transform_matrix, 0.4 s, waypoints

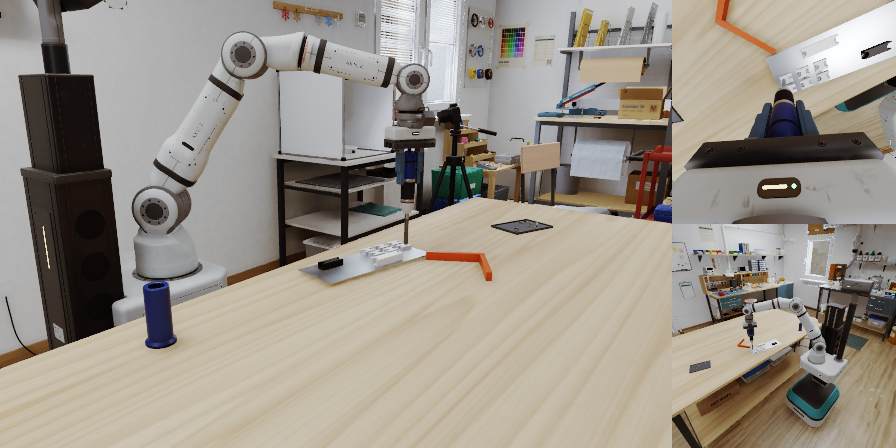R 434 -447 941, 0 0 -100, -89 46 0, 32. Base. Camera -601 -1089 1147, 74 62 -25, 64 -77 0
matrix: -0.458 -0.889 -0.001 0.434 -0.889 0.458 0.002 -0.447 -0.002 0.002 -1.000 0.941; gripper: 0.032
base: 0.000 0.000 0.000

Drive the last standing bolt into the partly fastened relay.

matrix: -0.456 -0.890 -0.001 0.434 -0.890 0.456 0.001 -0.447 -0.001 0.001 -1.000 0.947; gripper: 0.000
